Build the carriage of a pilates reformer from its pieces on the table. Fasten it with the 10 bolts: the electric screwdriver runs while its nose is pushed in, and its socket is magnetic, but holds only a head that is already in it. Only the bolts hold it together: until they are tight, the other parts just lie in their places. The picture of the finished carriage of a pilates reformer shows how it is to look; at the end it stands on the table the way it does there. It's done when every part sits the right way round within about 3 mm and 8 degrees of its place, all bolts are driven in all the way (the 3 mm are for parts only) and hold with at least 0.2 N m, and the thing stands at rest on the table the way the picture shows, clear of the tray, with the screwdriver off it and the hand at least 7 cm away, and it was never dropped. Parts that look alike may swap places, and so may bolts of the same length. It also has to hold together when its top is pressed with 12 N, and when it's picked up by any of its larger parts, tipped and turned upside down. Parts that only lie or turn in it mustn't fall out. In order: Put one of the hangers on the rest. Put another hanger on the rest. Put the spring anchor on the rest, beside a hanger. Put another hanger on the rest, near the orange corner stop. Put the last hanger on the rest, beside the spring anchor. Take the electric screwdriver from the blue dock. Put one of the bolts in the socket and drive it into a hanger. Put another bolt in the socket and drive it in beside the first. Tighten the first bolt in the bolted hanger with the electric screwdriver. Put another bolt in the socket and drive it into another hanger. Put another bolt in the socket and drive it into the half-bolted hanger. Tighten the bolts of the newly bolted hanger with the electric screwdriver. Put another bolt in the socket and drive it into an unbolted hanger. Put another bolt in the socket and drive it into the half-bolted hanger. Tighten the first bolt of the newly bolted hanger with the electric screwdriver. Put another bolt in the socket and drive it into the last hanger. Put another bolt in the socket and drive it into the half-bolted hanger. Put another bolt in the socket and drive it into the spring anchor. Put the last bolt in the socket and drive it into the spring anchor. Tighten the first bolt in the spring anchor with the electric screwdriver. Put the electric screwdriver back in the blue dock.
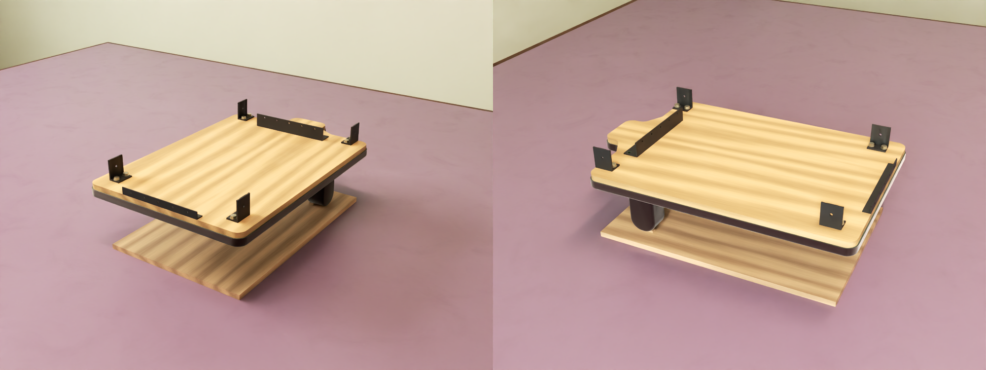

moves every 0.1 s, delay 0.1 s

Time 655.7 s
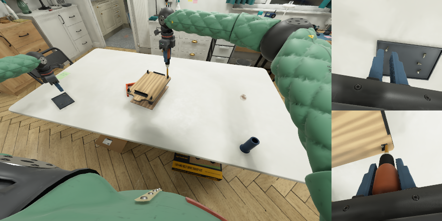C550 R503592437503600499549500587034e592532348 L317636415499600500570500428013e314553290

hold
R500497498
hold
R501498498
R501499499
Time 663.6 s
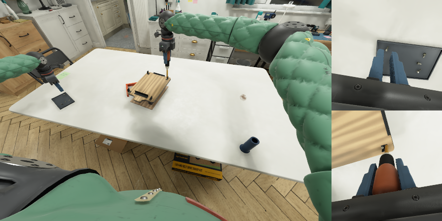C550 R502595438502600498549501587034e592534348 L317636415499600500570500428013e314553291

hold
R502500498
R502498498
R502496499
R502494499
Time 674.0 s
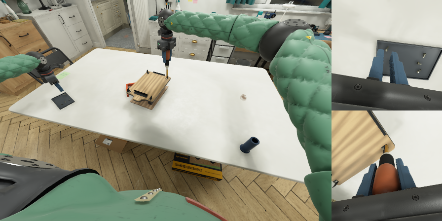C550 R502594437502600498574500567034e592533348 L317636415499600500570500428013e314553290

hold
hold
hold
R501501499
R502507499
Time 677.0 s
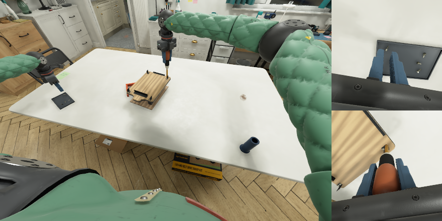C550 R502595437502600498579500561034e592533348 L317636415499600500570500428013e314553290

R501499499500500500500 L501498498
L501498498
hold
hold
hold
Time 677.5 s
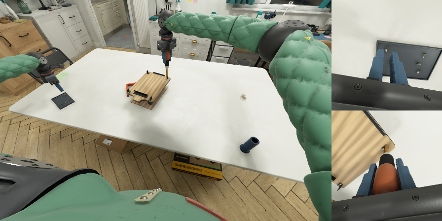C550 R502595438502600498579500561034e592533348 L317636415499600500570500428013e314553290

hold
hold
R501499499
R501495498501499499500
R501492498
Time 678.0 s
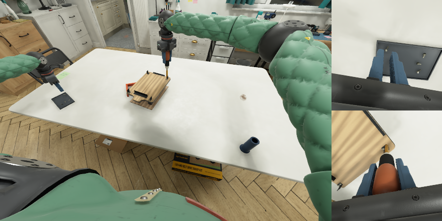C550 R502595438502600498579500561034e592533348 L317636415499600500570500428013e314553290

R501492499501499500500
R501492499501499500500
hold
R500496498500500500500
R500496498
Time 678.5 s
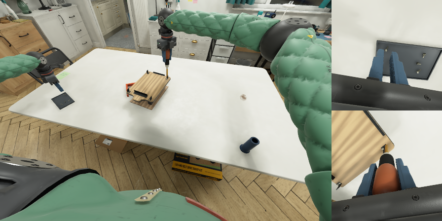C550 R502593437502600499578499562034e592532348 L317636415499600500570500428013e313552290

R500495499
hold
hold
hold
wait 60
R500497496
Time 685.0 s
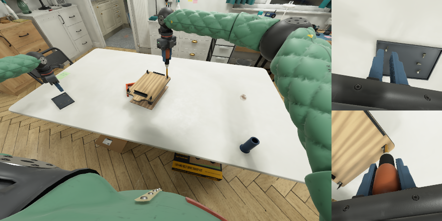C550 R502592437502600499578499562034e592532348 L317636415499600500570500428013e314553290

R499496493
R498495492
R498496492499501500500
R499498494
R500500496500501500500
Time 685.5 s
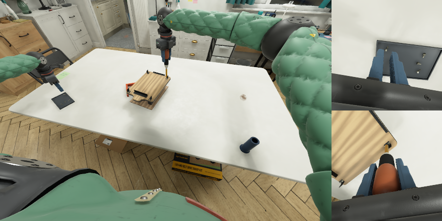C550 R501592435502600498579499562034e593531348 L317636415499600500570500428013e314553290

R501501498
R501501498
R501501499500501500500
hold
R501499499500501500500
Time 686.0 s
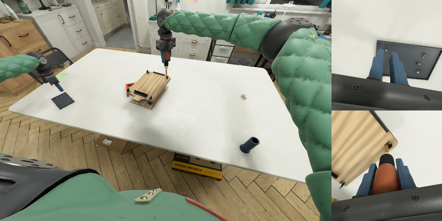C550 R501593434502600498579499561034e593532348 L317636415499600500570500428013e314553290

R501499498
R501499498500501500500
R502499499
R501500499500501500500
hold
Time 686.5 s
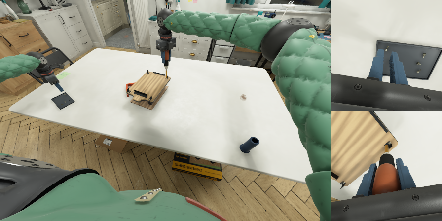C550 R501593435502600498580500559034e593532348 L317636415499600500570500428013e314553290

R501505498
R501511499500501500500
R501508499
R501501499500501500500
R501498499
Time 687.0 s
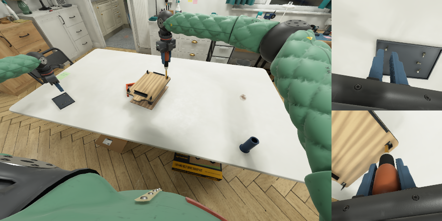C550 R501595435502600498581500558034e593533349 L317636415499600500570500428013e314553291

R501495499501501499500
hold
R501497498501501500500
R502497499501501500500
R501497499
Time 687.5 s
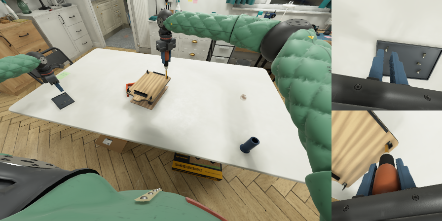C550 R501594434502600498582500557034e593532348 L317636415499600500570500428013e314553290

R501497499501501499500
hold
hold
hold
hold
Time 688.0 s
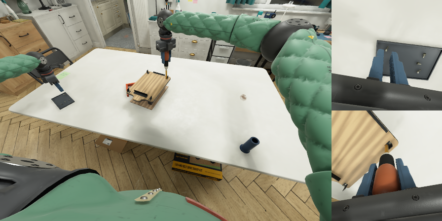C550 R501594434502600498583500556034e593532348 L317636415499600500570500428013e314553290

hold
hold
hold
hold
hold
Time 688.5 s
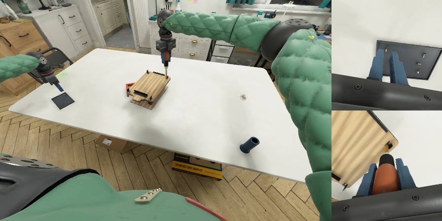C550 R501594434502600498583500556034e593532348 L317636415499600500570500428013e314553290

hold
hold
hold
hold
hold
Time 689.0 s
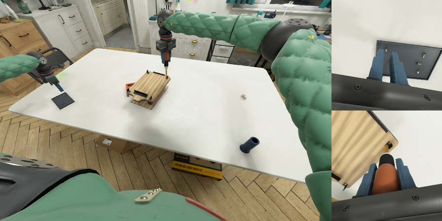C550 R501594434502600497583500556034e593532348 L317636415499600500570500428013e314553290

R501502499
R501508499501501500500
R501506499
R501498500
R501496500500501499500
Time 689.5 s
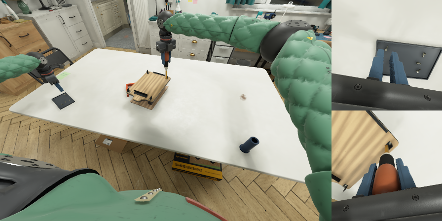C550 R501595435502600498583500555034e593533348 L317636415499600500570500428013e314553291

R501497499501502499500
R501497498501503499500
R502497498501503500500
R501497498501503500500
R501497498501504499500
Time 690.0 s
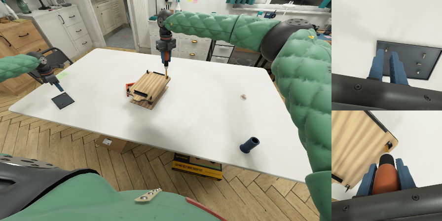C550 R501594434501600497586500552034e593532348 L317636415499600500570500428013e314553290

hold
R501497499
hold
hold
hold
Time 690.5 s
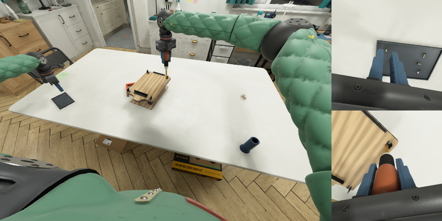C550 R501594434502600498587499549034e593532348 L317636415499600500570500428013e314553290

hold
hold
hold
hold
hold
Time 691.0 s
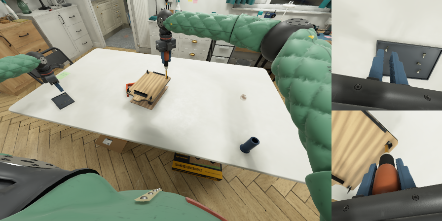C550 R501594434502600498587499549034e593532348 L317636415499600500570500428013e314553290

hold
hold
R501500499
R501506499
R501508499
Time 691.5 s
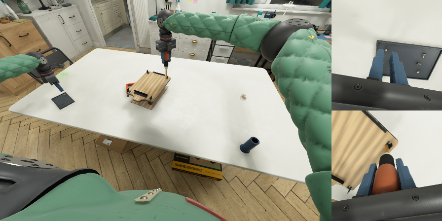C550 R501594434502600498587499549034e593532348 L317636415499600500570500428013e314553290

R500500500501501500500
R500494500
R501495499501502500500
R501497499501503500500
R501497498501503500500
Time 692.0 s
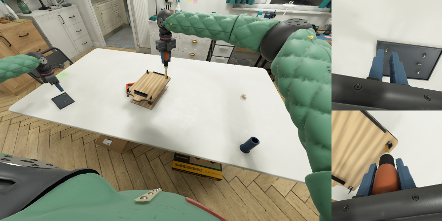C550 R501594434502600498588500547034e593532348 L317636415499600500570500428013e314553290

R501497498501503499500
R501497498501504500500
R501497499500503500500
hold
hold
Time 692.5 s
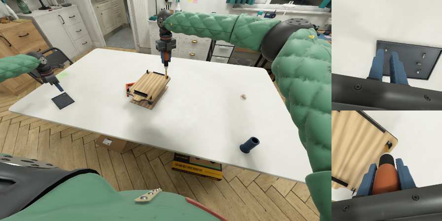C550 R501594434502600498591499542034e593532348 L317636415499600500570500428013e314553290

R501497498
hold
hold
hold
hold
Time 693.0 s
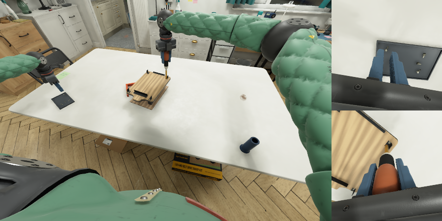C550 R501594434502600498591499542034e593532348 L317636415499600500570500428013e314552290

hold
hold
hold
hold
hold
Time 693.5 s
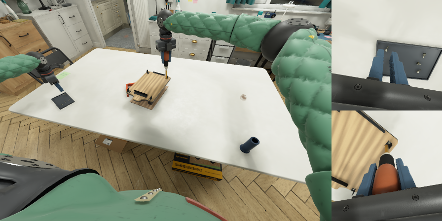C550 R501594434502600498591499542034e593532348 L317636415499600500570500428013e314552290

R501498499
R501504499
R501508499
R501502499501501499500
R502494500
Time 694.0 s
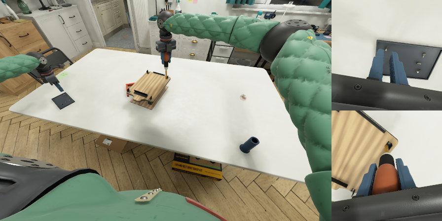C550 R501595435502600498591499542034e593533348 L317636415499600500570500428013e314553291

R502495500500502500500
R501497499500503500500
R501497499501503499500
R500497498501503499500
R501497499501503499500
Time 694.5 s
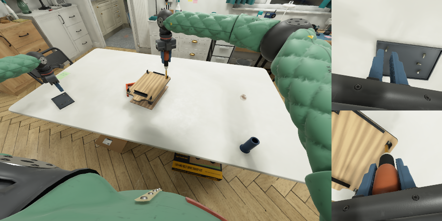C550 R501594435502600497593499538034e593532348 L317636415499600500570500428013e314553290

R501497499501503500500
R501497499501502500500
hold
hold
hold
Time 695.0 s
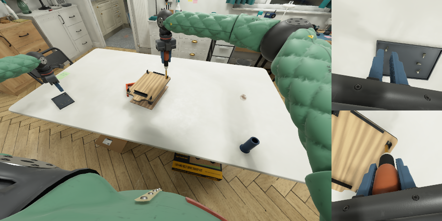C550 R501594435502600497594499534034e593532348 L317636415499600500570500428013e314553290

hold
hold
hold
hold
hold
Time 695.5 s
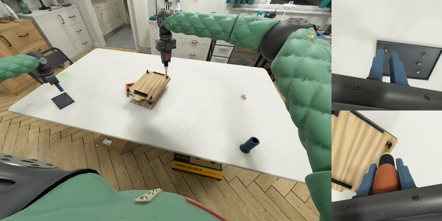C550 R501594435502600497594499535034e593532348 L317636415499600500570500428013e314553290

hold
hold
hold
hold
hold
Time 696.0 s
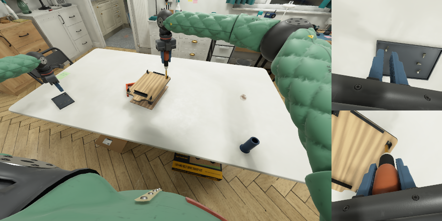C550 R501594435502600497594499535034e593532348 L317636415499600500570500428013e314553290

R501499499
R501505499
R502507499
R501500499501501500500
R501494500
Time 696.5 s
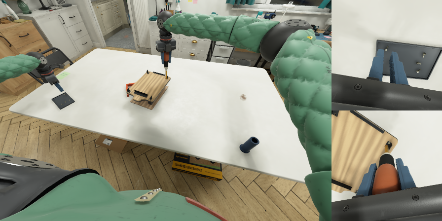C550 R501595435502600498594499534034e593533348 L317636415499600500570500428013e314553291

R501495499500502499500
R501497499501503499500
R501497498501503499500
R501497498501503500500
R501497498501503500500
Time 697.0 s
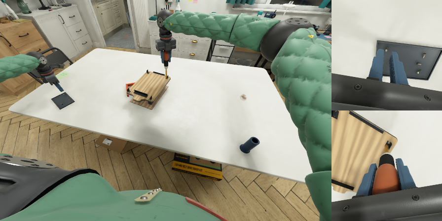C550 R501594435502600498595499530034e593532348 L317636415499600500570500428013e314553290

R501497498500503500500
hold
hold
hold
hold
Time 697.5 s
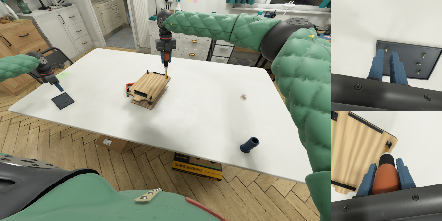C550 R501594434502600498596499527034e593532348 L317636415499600500570500428013e314553290

hold
hold
R501500499
R501507498
R502507498500501499500
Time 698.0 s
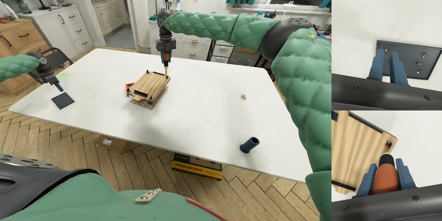C550 R501594435502600498596499527034e593532348 L317636415499600500570500428013e314553290

R502499498
R502494499500501500500
R501496499500502499500
R501497499500503499500
R501497498500503499500
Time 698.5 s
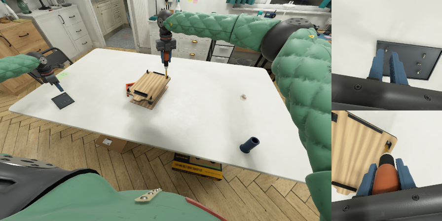C550 R501594435502600498597499525034e593532348 L317636415499600500570500428013e314553290

R501497498501503500500
R501497499501503500500
R502497499500503499500
R501497499
hold
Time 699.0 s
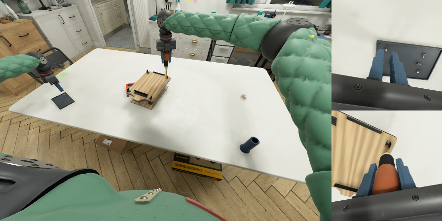C550 R501594435502600498598499519034e593532348 L317636415499600500570500428013e314553290

hold
hold
hold
hold
hold
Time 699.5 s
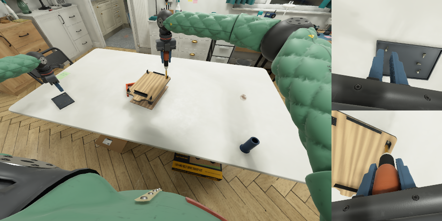C550 R501594434502600498598498519034e593532348 L317636415499600500570500428013e314553290

hold
hold
hold
hold
R502498499
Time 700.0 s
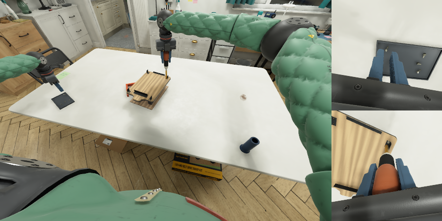C550 R501594434502600498598498519034e593532348 L317636415499600500570500428013e314553290

R502504499
R502509498
R502503499500501499500
R501495499
R501495500500502499500
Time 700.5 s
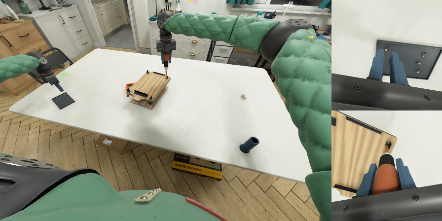C550 R501595435501600498598499518034e593533348 L317636415499600500570500428013e314553291

R501497499501502499500
R501497498501503500500
R501497498501503500500
R501497498501503499500
R501497499500503499500
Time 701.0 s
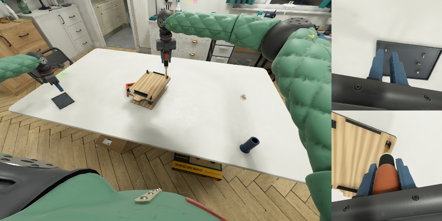C550 R501594435502600498599499514034e593532348 L317636415499600500570500428013e314553290

hold
R501497499500501500500
hold
hold
hold
